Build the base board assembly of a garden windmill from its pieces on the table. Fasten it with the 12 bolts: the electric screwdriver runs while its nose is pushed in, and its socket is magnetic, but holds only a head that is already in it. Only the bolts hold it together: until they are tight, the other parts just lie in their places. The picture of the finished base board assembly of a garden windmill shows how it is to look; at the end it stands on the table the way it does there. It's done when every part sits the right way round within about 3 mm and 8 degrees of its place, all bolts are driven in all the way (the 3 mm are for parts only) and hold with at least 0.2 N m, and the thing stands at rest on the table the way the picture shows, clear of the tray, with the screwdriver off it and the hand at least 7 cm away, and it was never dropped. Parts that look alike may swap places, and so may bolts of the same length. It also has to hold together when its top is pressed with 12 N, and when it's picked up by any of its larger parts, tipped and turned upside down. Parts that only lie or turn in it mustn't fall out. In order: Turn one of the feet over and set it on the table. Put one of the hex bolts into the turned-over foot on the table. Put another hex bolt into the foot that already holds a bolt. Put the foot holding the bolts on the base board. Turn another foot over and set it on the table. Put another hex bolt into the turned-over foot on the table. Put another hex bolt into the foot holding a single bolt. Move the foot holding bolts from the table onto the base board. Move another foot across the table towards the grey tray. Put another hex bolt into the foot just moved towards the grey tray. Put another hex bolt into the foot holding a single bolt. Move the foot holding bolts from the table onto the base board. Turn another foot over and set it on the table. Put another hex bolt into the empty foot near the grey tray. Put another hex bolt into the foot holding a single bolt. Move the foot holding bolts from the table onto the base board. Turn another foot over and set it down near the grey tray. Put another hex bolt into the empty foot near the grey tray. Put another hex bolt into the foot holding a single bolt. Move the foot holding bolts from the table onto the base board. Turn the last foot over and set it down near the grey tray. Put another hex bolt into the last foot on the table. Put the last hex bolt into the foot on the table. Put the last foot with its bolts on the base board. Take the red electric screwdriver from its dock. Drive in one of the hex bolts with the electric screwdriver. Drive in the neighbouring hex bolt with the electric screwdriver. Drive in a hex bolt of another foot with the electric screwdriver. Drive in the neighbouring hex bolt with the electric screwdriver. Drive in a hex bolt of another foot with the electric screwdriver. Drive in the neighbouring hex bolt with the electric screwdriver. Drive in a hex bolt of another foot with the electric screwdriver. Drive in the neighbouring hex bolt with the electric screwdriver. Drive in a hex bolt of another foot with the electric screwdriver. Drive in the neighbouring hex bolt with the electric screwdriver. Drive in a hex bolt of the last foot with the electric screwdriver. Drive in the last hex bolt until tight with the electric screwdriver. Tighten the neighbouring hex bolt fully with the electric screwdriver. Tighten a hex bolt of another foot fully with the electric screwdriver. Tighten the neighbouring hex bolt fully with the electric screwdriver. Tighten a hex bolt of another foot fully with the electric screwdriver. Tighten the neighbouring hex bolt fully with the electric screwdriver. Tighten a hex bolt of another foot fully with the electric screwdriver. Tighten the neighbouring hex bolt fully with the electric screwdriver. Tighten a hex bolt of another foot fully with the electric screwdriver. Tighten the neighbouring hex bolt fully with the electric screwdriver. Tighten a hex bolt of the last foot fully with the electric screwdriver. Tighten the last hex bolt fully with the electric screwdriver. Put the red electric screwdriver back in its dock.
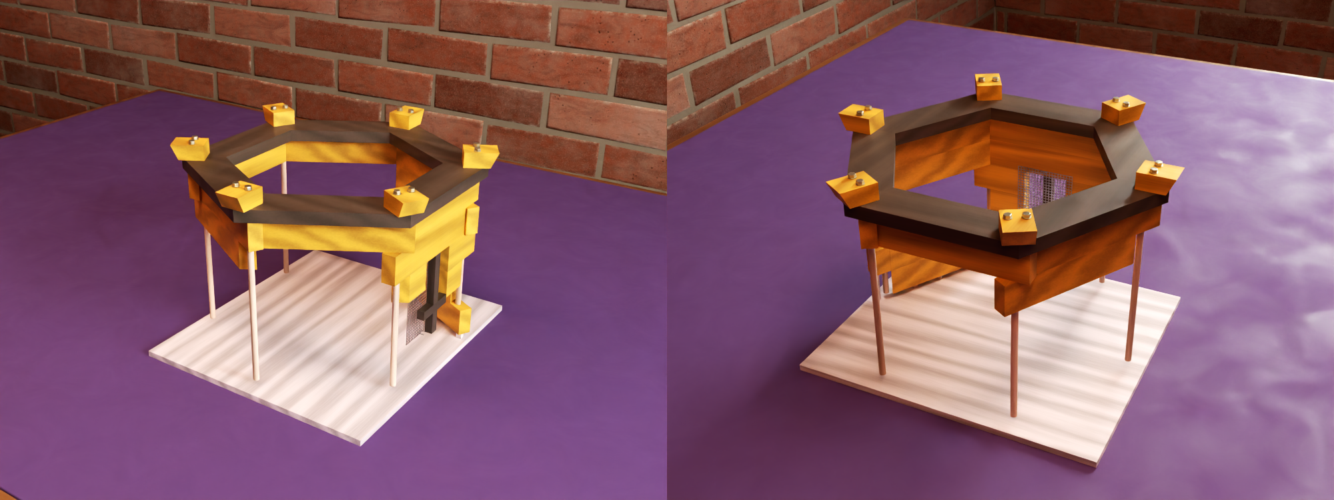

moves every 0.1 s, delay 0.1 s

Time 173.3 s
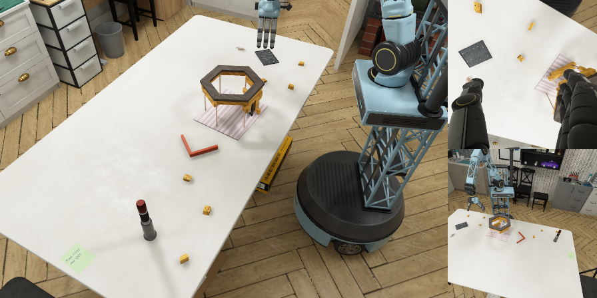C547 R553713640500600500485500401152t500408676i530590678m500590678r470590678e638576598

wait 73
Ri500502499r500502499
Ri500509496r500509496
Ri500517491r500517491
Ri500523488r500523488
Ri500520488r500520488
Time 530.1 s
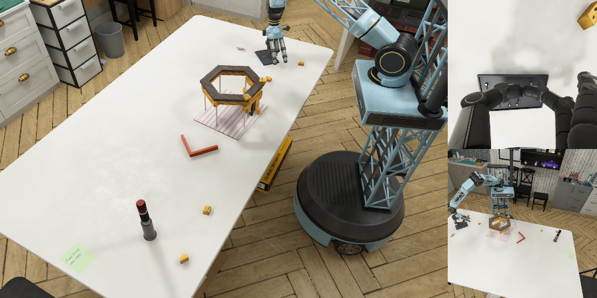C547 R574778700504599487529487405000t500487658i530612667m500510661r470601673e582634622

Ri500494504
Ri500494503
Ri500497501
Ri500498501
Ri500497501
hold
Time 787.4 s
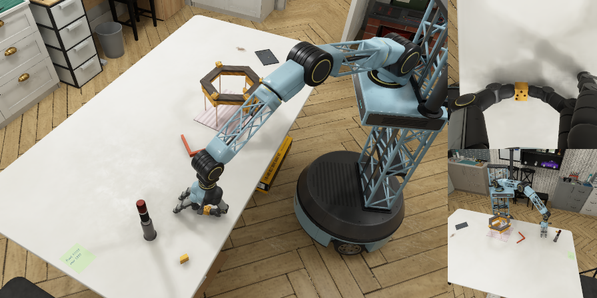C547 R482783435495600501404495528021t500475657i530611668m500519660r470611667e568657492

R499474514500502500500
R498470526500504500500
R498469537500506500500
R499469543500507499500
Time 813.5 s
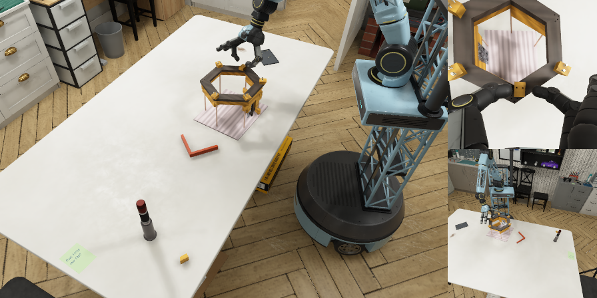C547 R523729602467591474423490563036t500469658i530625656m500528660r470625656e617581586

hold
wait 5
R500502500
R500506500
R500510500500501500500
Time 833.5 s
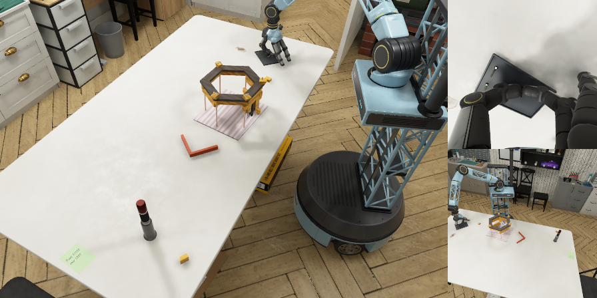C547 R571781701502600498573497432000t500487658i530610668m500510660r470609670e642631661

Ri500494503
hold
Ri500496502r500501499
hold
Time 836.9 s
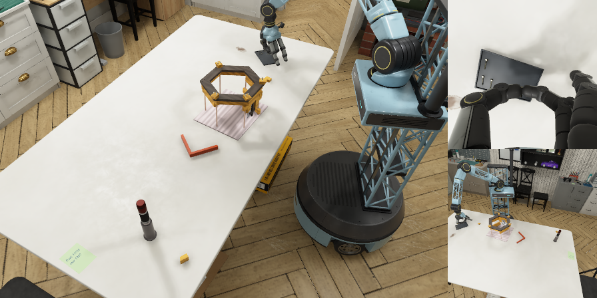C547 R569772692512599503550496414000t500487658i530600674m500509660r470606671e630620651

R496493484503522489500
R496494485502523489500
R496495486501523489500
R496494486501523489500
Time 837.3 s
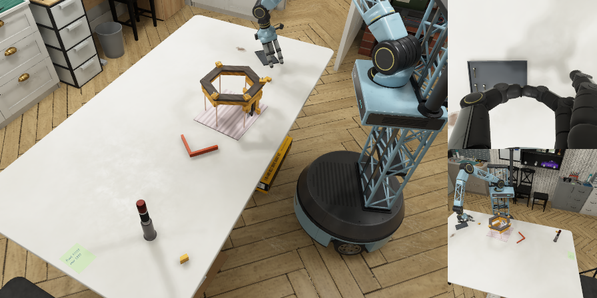C547 R568770686527596501519495402000t500487658i530600674m500509660r470606671e618620644

R497494487500522489500
R496495487499522490500
R497496488498522490500
R497496489497522490500
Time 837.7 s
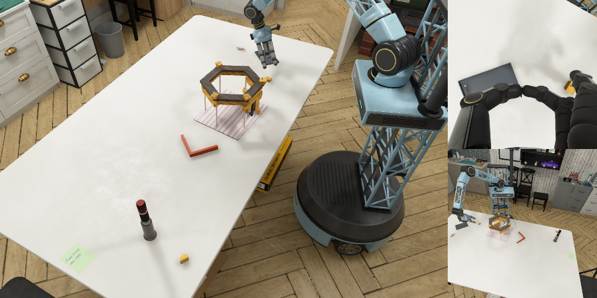C547 R567767680539591489485495401000t500487658i530600674m500509660r470606671e610624641

R497496489496522490500
R498496489495522490500
R498497489495521491500
R498497490494521492500
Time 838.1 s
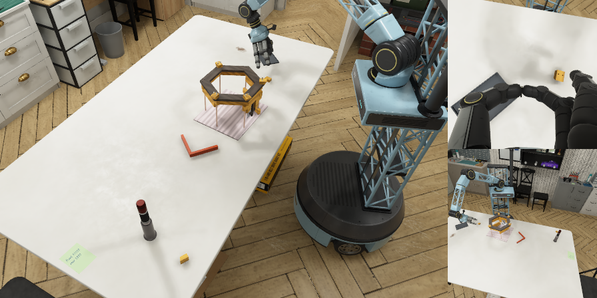C547 R565765674546583469450495414000t500487658i530600674m500509660r470606671e605633644

R499498491494520493500
R500498491493519494500
R499498491493519494500
R499497492493519495500
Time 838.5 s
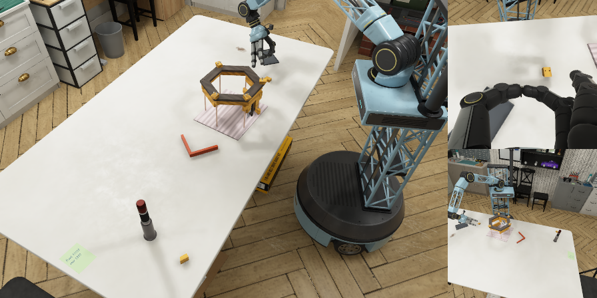C547 R565764670542577452430494429000t500487658i530600674m500509660r470606671e605637647

R499497492493518496500
R500497490493517496500
R499498490493517496500
R500498491492517497500
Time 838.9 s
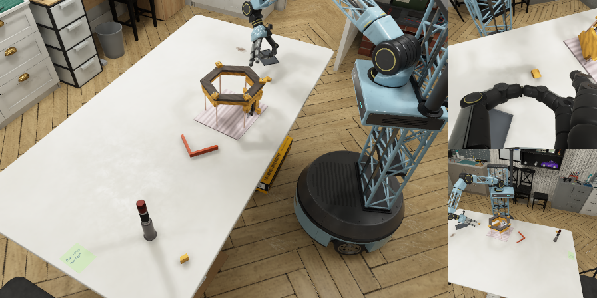C547 R564762666532569435413494451000t500487658i530600674m500509660r470606671e608641651

R501498492492517498500
R500498491493517498500
R500499490493517498500
R500500490492517499500
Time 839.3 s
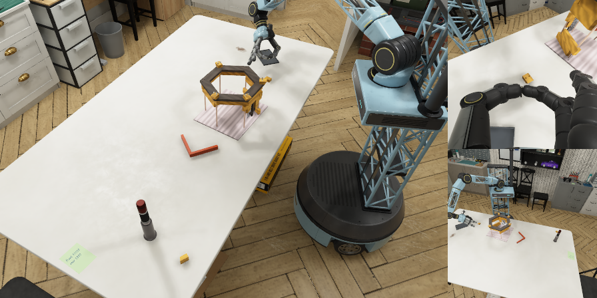C547 R563761661515559421403494477000t500487658i530600674m500509660r470606671e615643656

R501500490492517500500
R501499489492517500500
R500499488493517501500
R500501488493517501500
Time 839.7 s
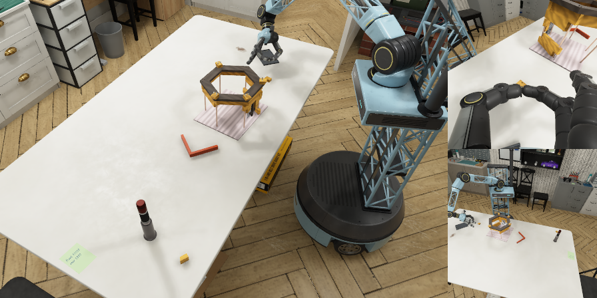C547 R563761656496550413400494501000t500487658i530600674m500509660r470606671e624642660

R500502488492517502500
R501503488492517502500
R501505488493517502500
R500507488493518503500
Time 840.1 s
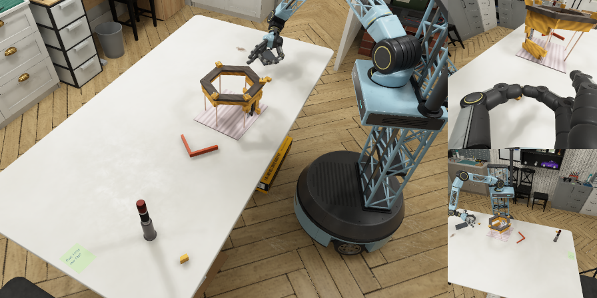C547 R562761652476541412403493523000t500487658i530600674m500509660r470606671e631642663

R501511488493518504500
R502515490493518504500
R502519492493518504500
R502521494493518505500
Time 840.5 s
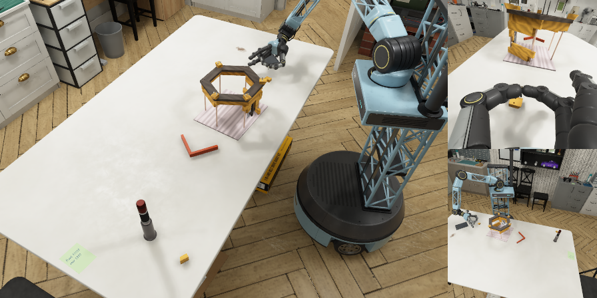C547 R561765647453531417412492547000t500487658i530600674m500509660r470606671e642645668

R502521496495513504500
R501517498498507502500
R500511499
hold
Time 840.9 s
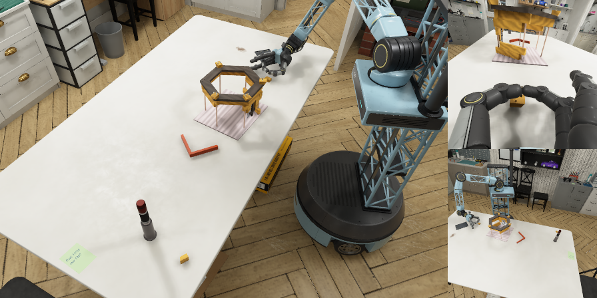C547 R561773646437522425423492563000t500487658i530600674m500509660r470606671e651654673

hold
hold
hold
hold
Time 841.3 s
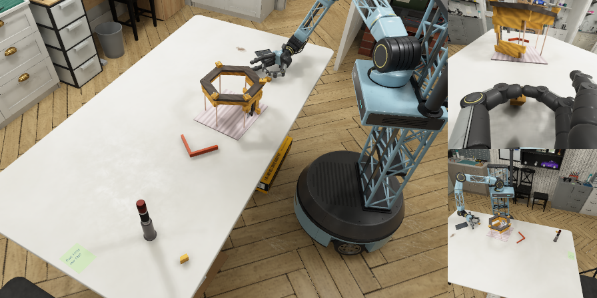C547 R562774646437522426423492563000t500487658i530600674m500509660r470606671e651655673

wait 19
R500500498
R501499496
R501499494
R502500494
R501500494
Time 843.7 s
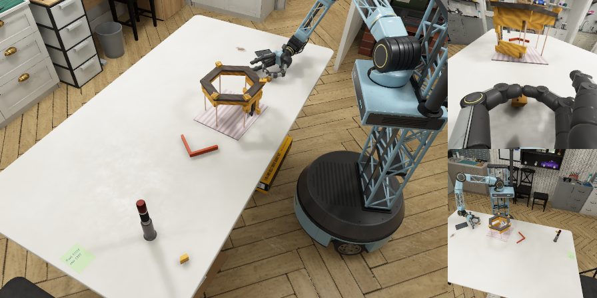C547 R562774644437523426423492563000t500487658i530600674m500509660r470606671e651655673

R501500496
R500501497
R500502498
R500502499
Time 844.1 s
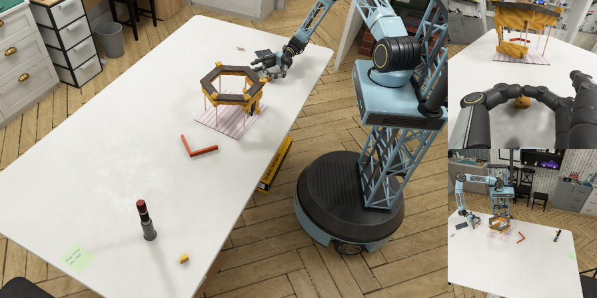C547 R562774643437522426423492563000t500487658i530600674m500509660r470606671e652654673

R500501499
hold
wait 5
R500501500
hold
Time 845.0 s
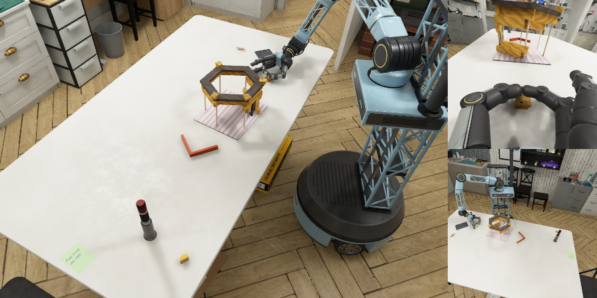C547 R562775642437522426423492563000t500487658i530600674m500509660r470606671e651655673

hold
R499500500
hold
hold
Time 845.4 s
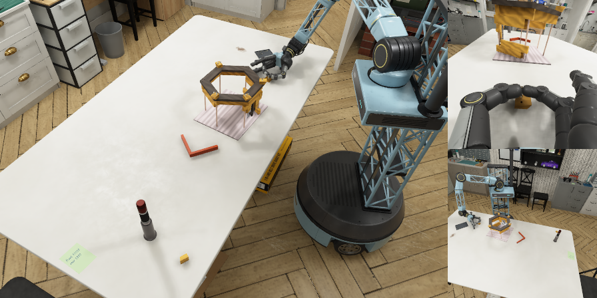C547 R562775642437522426423492563000t500487658i530600674m500509660r470606671e651655673

R500501499
hold
hold
hold
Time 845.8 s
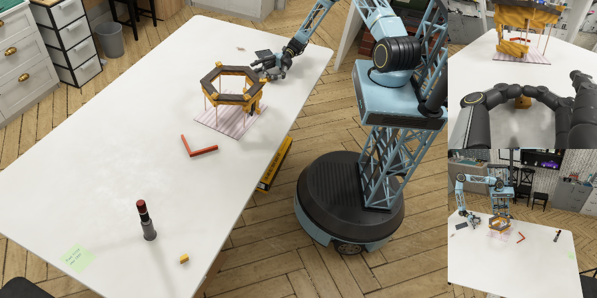C547 R562776642437522426423492563000t500487658i530600674m500509660r470606671e651656673

hold
hold
R499501499
hold
hold
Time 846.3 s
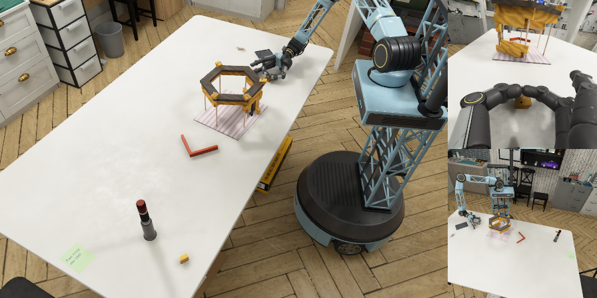C547 R562776642437522426423492563000t500487658i530600674m500509660r470606671e651656673

hold
hold
hold
R501500500
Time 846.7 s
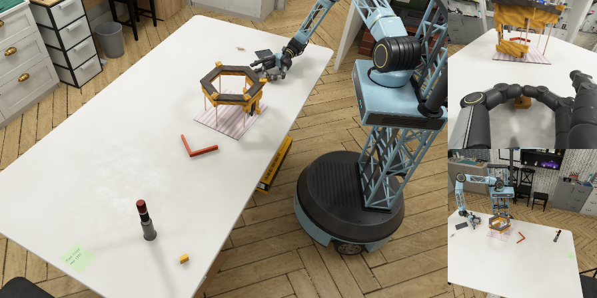C547 R561776642437522426423492563000t500487658i530600674m500509660r470606671e651656673

hold
R501500501
R500500501
R499500500
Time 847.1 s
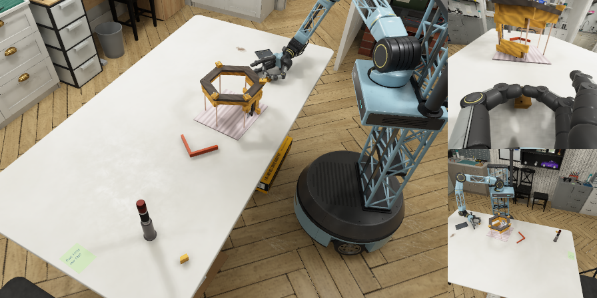C547 R562776642437522426423492563000t500487658i530600674m500509660r470606671e651656673

hold
hold
hold
R500501500
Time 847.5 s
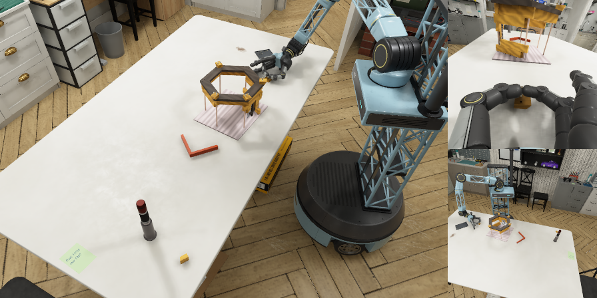C547 R561776642437522426423492563000t500487658i530600674m500509660r470606671e651656673

hold
R501501500
hold
hold
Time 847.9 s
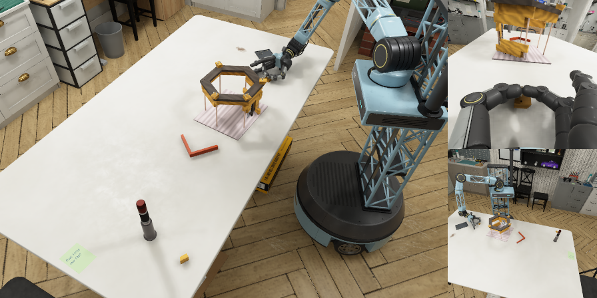C547 R562776642437522426423492563000t500487658i530600674m500509660r470606671e651656673

hold
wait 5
Rr500505496
Rt500501499m500498499r500502499
Rt500499500m500501500r500501500
